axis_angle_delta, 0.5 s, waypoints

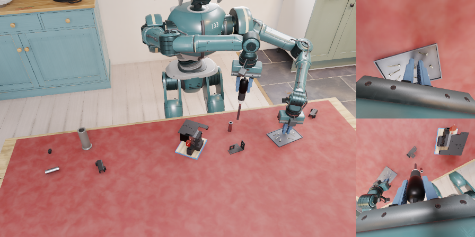R 457 98 325, -1 0 -100, -34 -94 0, 34. L 442 371 15, -2 0 -100, 24 97 0, 10. Base. Camera 1342 -315 1029, -73 12 -68, 17 99 -1

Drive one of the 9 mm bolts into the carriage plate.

right position: 0.0 0.0 0.1; rotation: 0.49 -0.87 -0.03 0.3; gripper: 0.0
left position: 0.0 0.0 0.0; gripper: 0.0
base: 0.0 0.0 0.0
